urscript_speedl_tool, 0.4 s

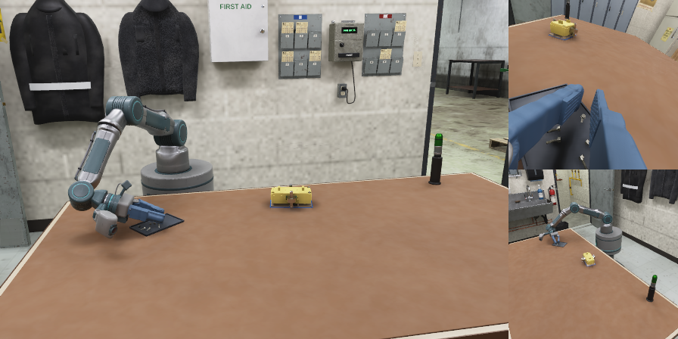R -307 510 1213, 94 33 5, 4 3 -100, 16. Base. Camera 550, -1 28 96, 100 2 0

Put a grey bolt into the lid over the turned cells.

speedl(in_tool([-0.005, 0.001, 0.001, -0.03, 0.07, -0.04]), a=5)
rq_move(210)
set_base([0.000, 0.000, 0.000])
